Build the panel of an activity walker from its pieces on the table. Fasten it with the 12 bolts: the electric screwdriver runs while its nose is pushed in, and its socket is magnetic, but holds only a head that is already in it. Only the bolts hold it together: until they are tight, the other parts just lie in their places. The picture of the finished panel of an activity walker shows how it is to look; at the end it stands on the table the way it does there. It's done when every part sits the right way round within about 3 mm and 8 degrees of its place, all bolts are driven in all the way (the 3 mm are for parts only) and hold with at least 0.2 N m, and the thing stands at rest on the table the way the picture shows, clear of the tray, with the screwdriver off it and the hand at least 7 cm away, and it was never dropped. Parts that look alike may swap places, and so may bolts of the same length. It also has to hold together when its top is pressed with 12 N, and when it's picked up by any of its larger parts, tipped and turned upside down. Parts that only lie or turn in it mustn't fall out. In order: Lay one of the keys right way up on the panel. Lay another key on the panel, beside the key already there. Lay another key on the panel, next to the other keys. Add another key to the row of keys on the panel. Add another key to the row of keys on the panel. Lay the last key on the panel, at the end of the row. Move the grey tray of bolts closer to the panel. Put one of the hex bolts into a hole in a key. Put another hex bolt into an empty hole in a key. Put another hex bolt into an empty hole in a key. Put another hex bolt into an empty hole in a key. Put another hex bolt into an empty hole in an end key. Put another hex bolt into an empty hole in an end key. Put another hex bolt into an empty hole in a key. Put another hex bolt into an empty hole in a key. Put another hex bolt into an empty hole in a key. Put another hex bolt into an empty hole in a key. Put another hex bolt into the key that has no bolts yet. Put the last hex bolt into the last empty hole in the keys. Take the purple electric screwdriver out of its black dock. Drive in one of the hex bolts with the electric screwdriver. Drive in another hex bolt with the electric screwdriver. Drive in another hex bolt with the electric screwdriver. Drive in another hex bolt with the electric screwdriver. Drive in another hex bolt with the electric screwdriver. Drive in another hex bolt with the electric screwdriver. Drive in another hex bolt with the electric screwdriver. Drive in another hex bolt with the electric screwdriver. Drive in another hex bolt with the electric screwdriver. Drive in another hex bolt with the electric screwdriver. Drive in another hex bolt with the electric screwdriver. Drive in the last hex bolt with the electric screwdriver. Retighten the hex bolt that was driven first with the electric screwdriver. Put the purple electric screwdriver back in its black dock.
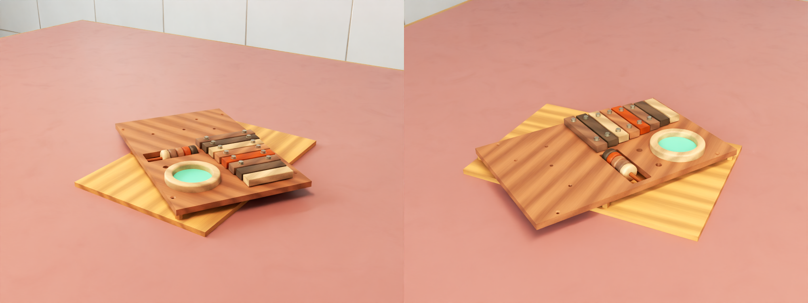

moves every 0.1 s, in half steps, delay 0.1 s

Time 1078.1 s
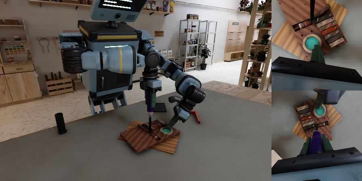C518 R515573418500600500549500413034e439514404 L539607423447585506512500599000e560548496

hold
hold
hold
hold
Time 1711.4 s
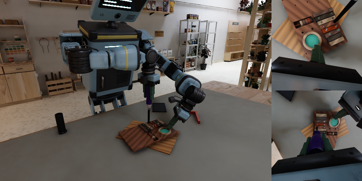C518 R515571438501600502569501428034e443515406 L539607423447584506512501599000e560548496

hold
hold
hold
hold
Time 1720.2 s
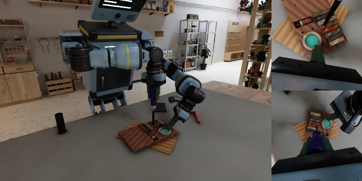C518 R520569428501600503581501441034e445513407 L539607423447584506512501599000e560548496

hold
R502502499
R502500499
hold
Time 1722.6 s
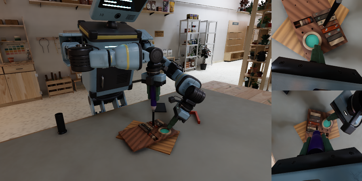C518 R520569429501600503581500441034e445514407 L539607423447584506512501599000e560548496

hold
hold
hold
hold
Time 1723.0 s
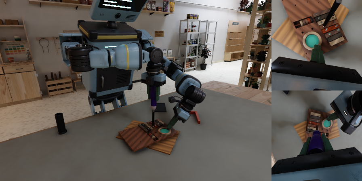C518 R520569429501600503581500441034e445514407 L539607423447584506512501599000e560548496

hold
hold
hold
hold
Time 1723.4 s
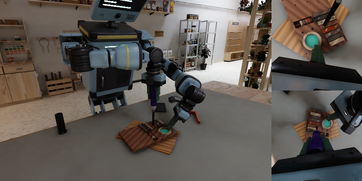C518 R520569429501600503581500441034e445514407 L539607423447584506512501599000e560548496

hold
hold
hold
hold
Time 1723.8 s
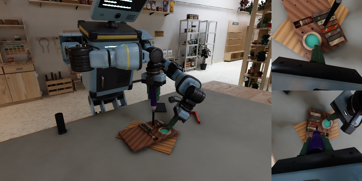C518 R520569429501600503581500441034e445514407 L539607423447584506512501599000e560548496

hold
hold
hold
hold
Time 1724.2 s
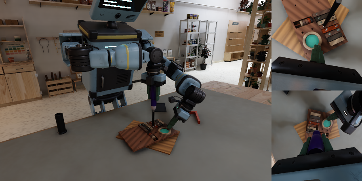C518 R520569429501600503581500441034e445514407 L539607423447584506512501599000e560548496

hold
hold
hold
hold
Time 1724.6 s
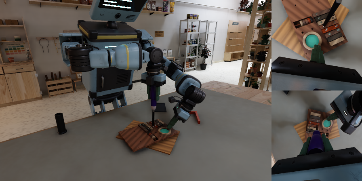C518 R520569429501600503581500441034e445514407 L539607423447584506512501599000e560548496

hold
R502500499
hold
hold
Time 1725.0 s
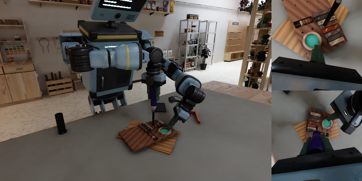C518 R520569429501600503581500441034e445514407 L539607423447584506512501599000e560548496

R502500499
hold
hold
R502502499
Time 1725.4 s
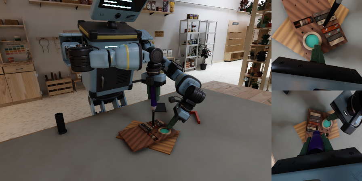C518 R520569429501600503581500441034e445514407 L539607423447584506512501599000e560548496

hold
hold
hold
hold
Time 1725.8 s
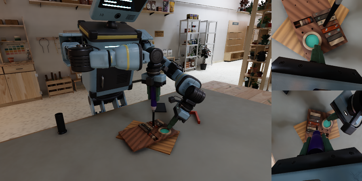C518 R520570429501600503581501441034e445514407 L539607423447584506512501599000e560548496

hold
hold
hold
hold
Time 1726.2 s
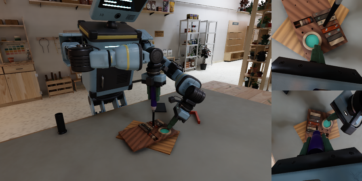C518 R520570429501600503581501441034e445514407 L539607423447584506512501599000e560548496

hold
hold
hold
hold
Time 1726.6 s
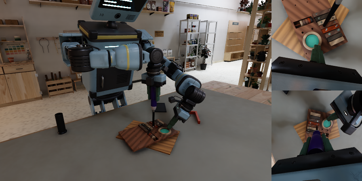C518 R520570429501600503581501441034e445514407 L539607423447584506512501599000e560548496

hold
hold
hold
hold
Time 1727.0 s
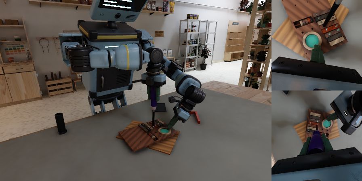C518 R520570429501600503581501441034e445514407 L539607423447584506512501599000e560548496

hold
hold
hold
hold
